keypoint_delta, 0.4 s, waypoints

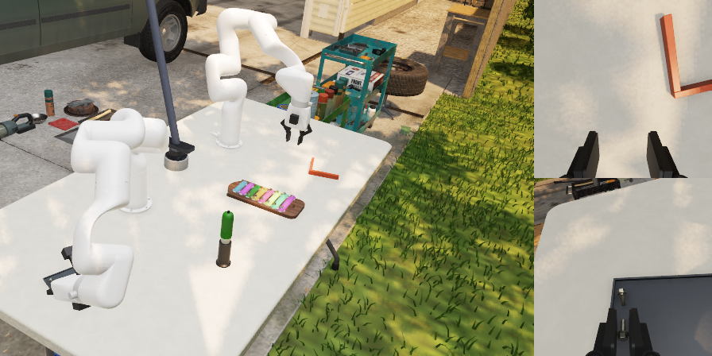R -445 976 1007, -67 50 56, 69 14 71, 11. L 225 860 1884, 0 100 0, 91 0 -42, 45. Camera 1010, 6 49 87, 99 -12 0

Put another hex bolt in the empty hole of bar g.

R531459543497522462484521461 L500500500500500500500500500
